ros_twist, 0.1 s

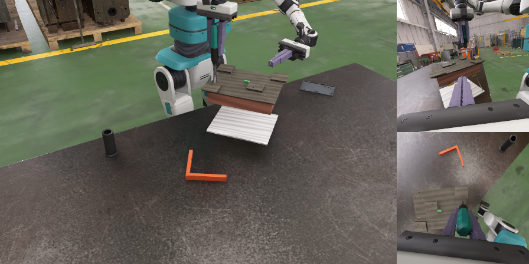R 388 -246 310, 1 1 -100, -96 -26 -1, 27. L 430 40 185, 0 -99 -14, -100 0 -1, 2. Base. Camera 1202 -1064 802, -60 54 -59, 67 74 0

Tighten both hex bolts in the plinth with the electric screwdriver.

right_twist: {linear: {x: 0.000, y: 0.000, z: 0.000}, angular: {x: 0.00, y: 0.00, z: 0.00}}
right_gripper: {position: 0.000}
left_twist: {linear: {x: 0.000, y: 0.000, z: 0.000}, angular: {x: 0.00, y: 0.00, z: 0.00}}
left_gripper: {position: 0.000}
cmd_vel: {linear: {x: 0.000, y: 0.000}, angular: {z: 0.00}}
